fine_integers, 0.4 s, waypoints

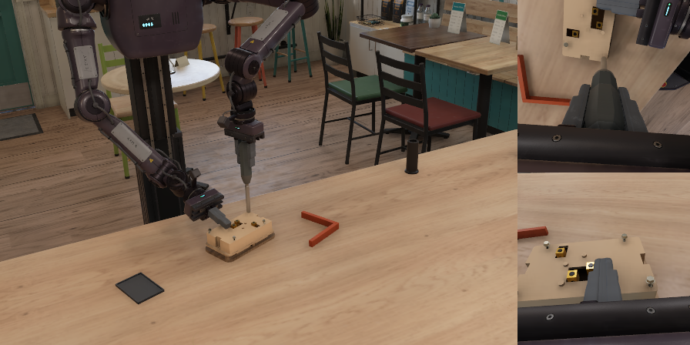R 483 23 827, 89 33 -32, 35 -94 0, 0. L 432 118 980, 0 0 -100, -91 -41 1, 31. Base. Camera 1922 -486 1662, -84 36 -41, 42 91 -5
48257,2348,82701,-23624,-4180,-16894,0,43175,11836,98033,26361,-16985,-14,3124,0,0,0

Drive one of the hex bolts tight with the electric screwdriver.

48129,2226,82047,-23809,-4252,-16693,35,43174,11873,97505,26358,-16977,77,23,-3,9,-3
